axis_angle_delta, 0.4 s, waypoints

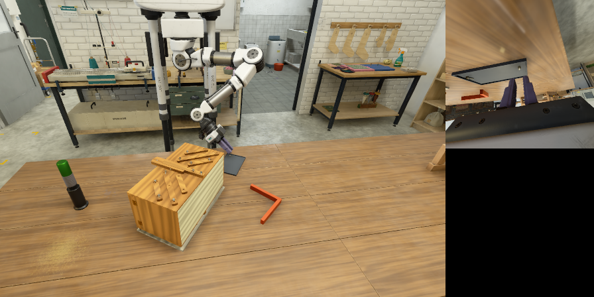R 591 179 803, 34 64 -69, -88 47 -1, 15. Base. Camera 1471 -6 1380, -83 14 -54, 16 99 2

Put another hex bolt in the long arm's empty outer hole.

position: -0.1 0.0 -1.1; rotation: 0.96 -0.25 -0.07 1.0
base: 0.0 0.0 0.0
